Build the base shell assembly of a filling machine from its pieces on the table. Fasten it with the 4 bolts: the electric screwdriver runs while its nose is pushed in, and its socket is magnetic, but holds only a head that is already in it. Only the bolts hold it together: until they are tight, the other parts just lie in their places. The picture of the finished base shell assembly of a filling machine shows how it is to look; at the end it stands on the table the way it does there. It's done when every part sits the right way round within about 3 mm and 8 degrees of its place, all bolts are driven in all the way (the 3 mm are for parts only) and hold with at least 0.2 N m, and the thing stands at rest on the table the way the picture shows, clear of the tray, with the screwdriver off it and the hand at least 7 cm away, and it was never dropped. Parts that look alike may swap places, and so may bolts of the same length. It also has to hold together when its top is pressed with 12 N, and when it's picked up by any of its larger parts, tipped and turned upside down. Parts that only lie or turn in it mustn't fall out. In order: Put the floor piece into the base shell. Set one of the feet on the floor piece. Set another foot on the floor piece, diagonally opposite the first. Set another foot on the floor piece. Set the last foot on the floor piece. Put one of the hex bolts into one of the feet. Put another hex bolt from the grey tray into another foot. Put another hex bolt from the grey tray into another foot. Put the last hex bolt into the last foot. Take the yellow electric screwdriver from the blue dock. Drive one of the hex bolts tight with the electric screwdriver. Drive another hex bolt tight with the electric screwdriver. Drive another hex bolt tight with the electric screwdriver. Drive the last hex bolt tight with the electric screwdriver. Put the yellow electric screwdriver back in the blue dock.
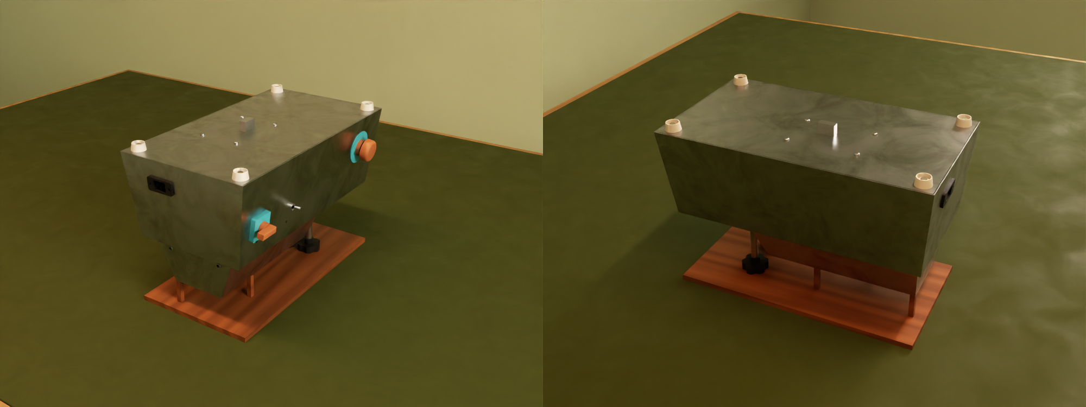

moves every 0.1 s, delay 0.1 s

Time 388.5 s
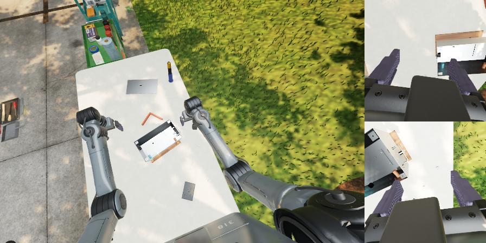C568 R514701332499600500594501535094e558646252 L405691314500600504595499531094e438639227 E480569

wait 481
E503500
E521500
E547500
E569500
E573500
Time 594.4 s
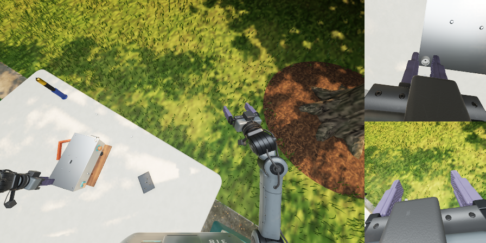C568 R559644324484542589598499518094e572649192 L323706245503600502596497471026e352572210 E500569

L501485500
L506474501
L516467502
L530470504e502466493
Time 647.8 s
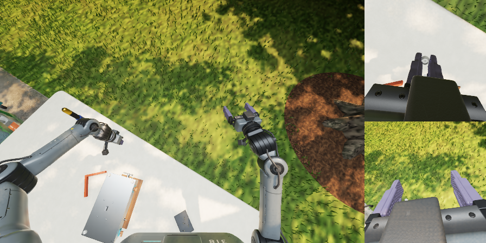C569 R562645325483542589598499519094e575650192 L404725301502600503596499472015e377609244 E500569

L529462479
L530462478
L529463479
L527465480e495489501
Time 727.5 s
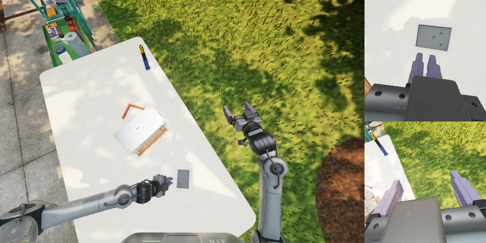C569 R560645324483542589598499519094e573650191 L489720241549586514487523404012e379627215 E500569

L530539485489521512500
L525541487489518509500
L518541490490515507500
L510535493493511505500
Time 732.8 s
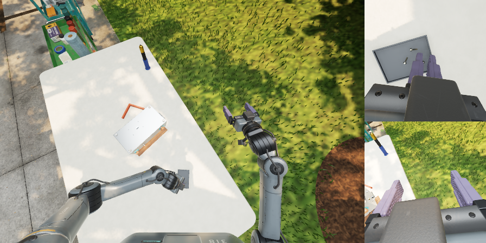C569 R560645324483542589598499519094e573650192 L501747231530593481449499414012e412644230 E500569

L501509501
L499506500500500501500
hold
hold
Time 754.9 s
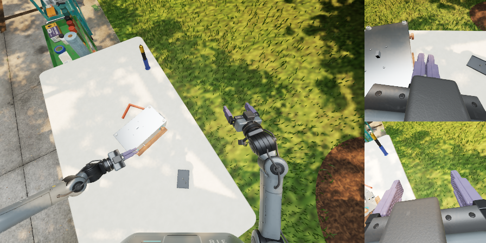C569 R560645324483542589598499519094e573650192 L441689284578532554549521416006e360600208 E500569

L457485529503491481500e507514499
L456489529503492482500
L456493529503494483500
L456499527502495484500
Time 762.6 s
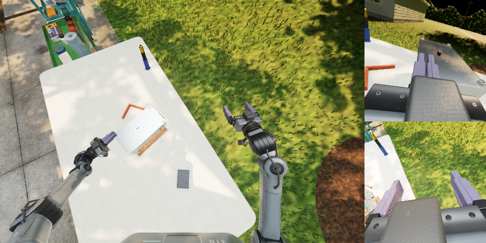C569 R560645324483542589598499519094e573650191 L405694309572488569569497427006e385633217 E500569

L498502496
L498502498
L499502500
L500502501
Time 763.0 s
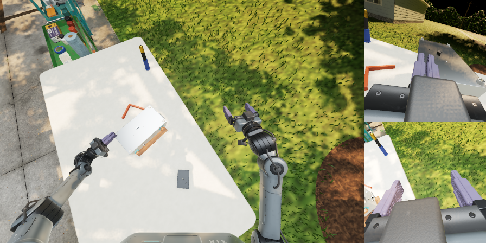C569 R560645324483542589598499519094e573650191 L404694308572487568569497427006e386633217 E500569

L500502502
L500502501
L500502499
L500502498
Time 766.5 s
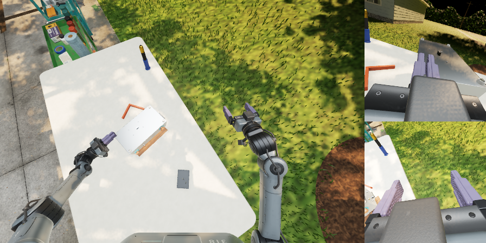C569 R560645324483542589598499519094e573650191 L404694308572487568569497427006e386633217 E500569

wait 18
L500501500
L500499500
L501498500
hold
hold
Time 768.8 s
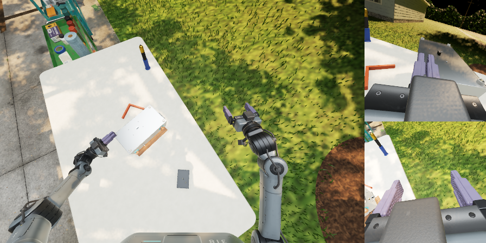C569 R560645324483542589598499519094e573650191 L404693308572488569569496427006e385632216 E500569

hold
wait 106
L499501500
L498502499
L498502499
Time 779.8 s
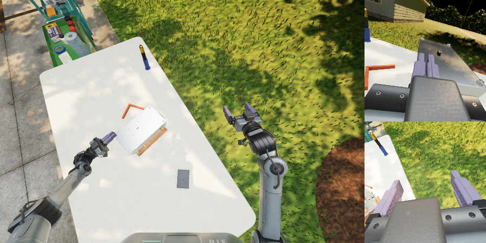C569 R560645324483542589598499519094e573650191 L404693308572488569569496427006e385632216 E500569

L498501499
L498501498
hold
L500501499
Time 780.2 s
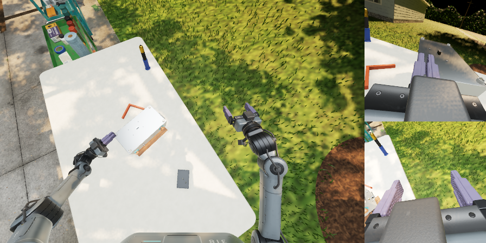C569 R560645324483542589598499519094e573650191 L403694308572488568569497427006e385633217 E500569

L502501500
L502501501
hold
hold
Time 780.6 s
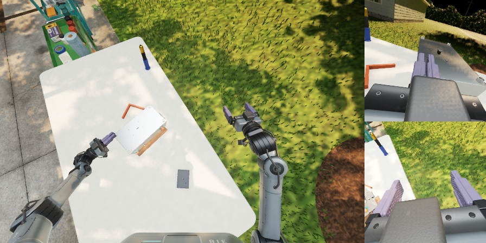C569 R560645324483542589598499519094e573650191 L404694308572488569569496428006e385633217 E500569

L499500499
L498500498
hold
L500500501
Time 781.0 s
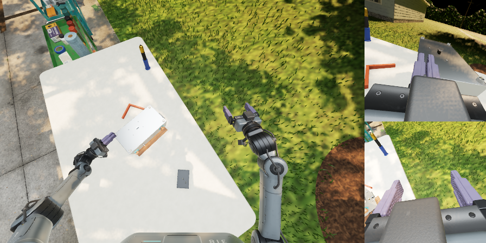C569 R560645324483542589598499519094e573650191 L403694308572488569569496427006e385633217 E500569

L501500502
L501500501
L500500499
L500500500
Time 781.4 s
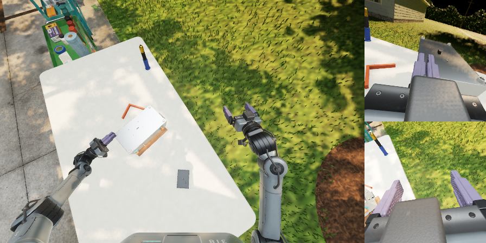C569 R560645324483542589598499519094e573650191 L404694308572488569569496427006e386633217 E500569

hold
hold
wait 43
L500501500
L500502500
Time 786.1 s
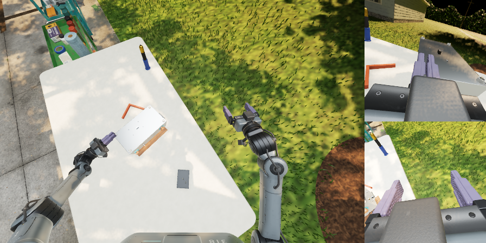C569 R560645324483542589598499519094e573650191 L404694308572488569569496427006e386633217 E500569

L501502500
hold
L501502500
hold
hold
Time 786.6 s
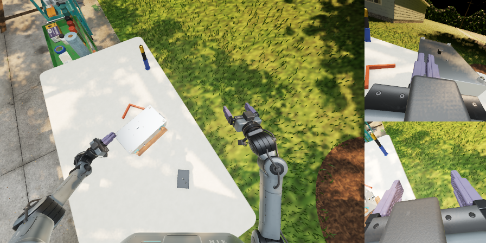C569 R560645324483542589598499519094e573650191 L404694308572488568569497427006e386633217 E500569

hold
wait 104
L500500500500500500514
L500500500500500500512
hold
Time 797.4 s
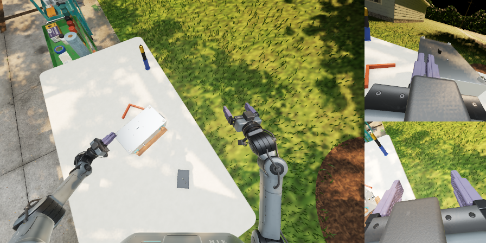C569 R560645324483542589598499519094e573650191 L404695308572488569569497427006e386633218 E500569

hold
hold
hold
R498503498499500499460 L499497499
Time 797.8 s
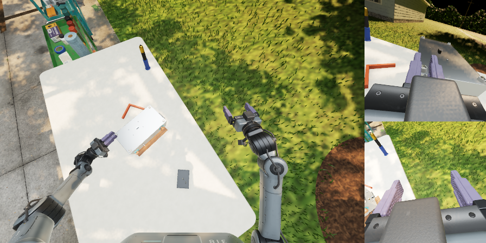C569 R560645324483542589598499519094e573650191 L404695308572488569569497427018e386633218 E500569

R494509493497499498460 L496489496
R488517485494498496460 L494479495498498501500
R482526478491496494500 L494469495496495502500
R477531472488495492460 L500462497495493504500
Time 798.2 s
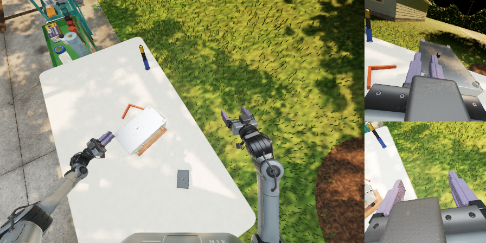C569 R556650320483548586598496521079e572650189 L402689307570490571570496429018e381629212 E500569

R475533468485493490460 L510458502493491505500
R474533465482492489460 L519459509492490505500e465448491
R473533464481491489470 L526465513491489505500
R472532464480490489500 L530470516491488505500
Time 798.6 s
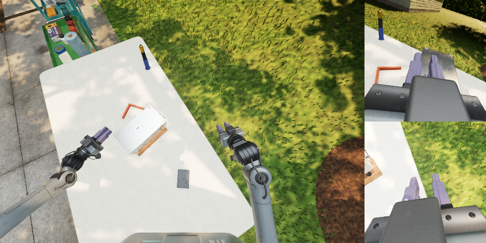C569 R547663307484567573594489532028e572648182 L406673309562502579579495439018e364608203 E500569

R472531463480489489500 L533475516491488506500
R472531462480488490500 L534476517491488506500
R471531462480487492500 L532476517491487506500
R469531463481488494500 L530475516491487507500
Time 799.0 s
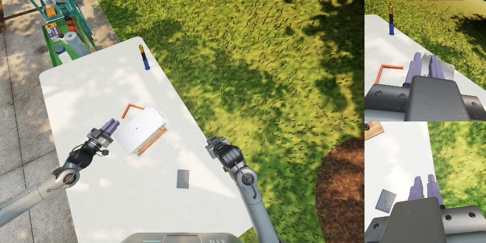C569 R533678289487589543584487553013e577648184 L421661318543520588590495457018e358597205 E500569

R470531464482489494500 L531475516491488506500
R473531465483489495500 L532475516492489505500
R472531466485490496500 L530474515493491505500
R471532467488493498500 L523477512494493504500
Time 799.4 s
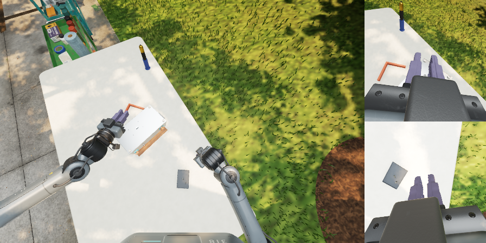C569 R522690275489597519574495567013e569649185 L433652325527533591596498472018e361602208 E500569

R473532470 L516483508496495503500
R475532471499499500500 L509490504
R478534472 L504496501
R478536474
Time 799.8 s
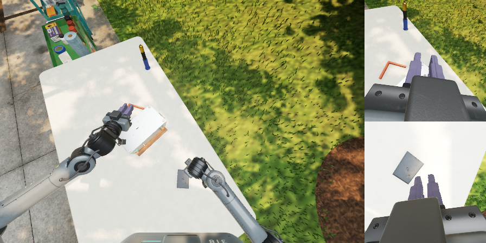C569 R509706259491599509569500573013e574649189 L441644329518539590598501480018e365609213 E500569

R478538477
R481541480
R485545483
R489546486 L500500500
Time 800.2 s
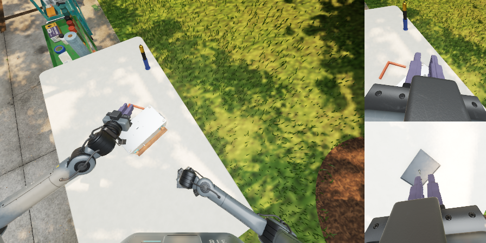C569 R500724250491599509569500573013e582649200 L441644329518539590598501480018e365610213 E500569

R492543492
R495537496
R498527499
R499516500
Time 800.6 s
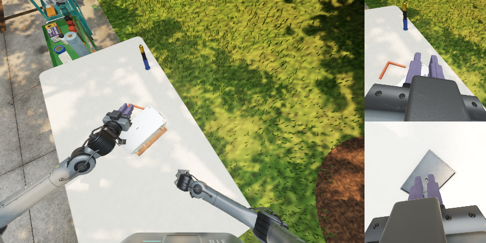C569 R497742246491599509569500572013e578651205 L441644329518539590598501480018e365610213 E500569

hold
R500501501
hold
hold
hold
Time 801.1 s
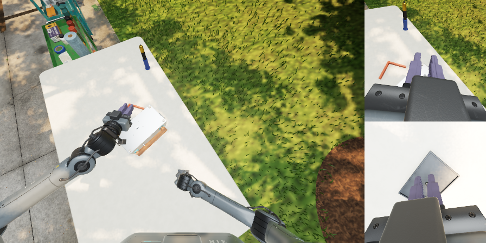C569 R497745246490599509569500572013e576651206 L441644329518539590598501480018e365610213 E500569

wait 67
R501503501500499500500
R501506501500498500500
R500507501500498500500
R500506500
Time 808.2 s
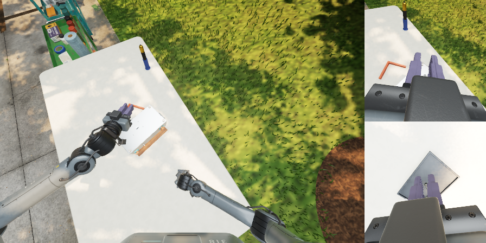C569 R497746247490599509568500573013e575651207 L441644329518539590598501480018e365610213 E500569

R500503500
hold
hold
R500500500500500500487
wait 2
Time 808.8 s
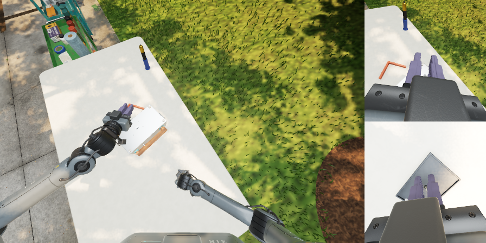C569 R497747247490599509567500574013e575651207 L441644329518539590598501480018e365610213 E500569

hold
hold
hold
hold
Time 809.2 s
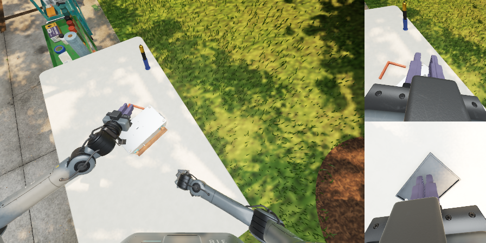C569 R497747247490599509567500574006e575651207 L441644329518539590598501480018e365610213 E500569

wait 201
R500493500
R499484500500500501500
R498472505502499504500
R495461512505498508500
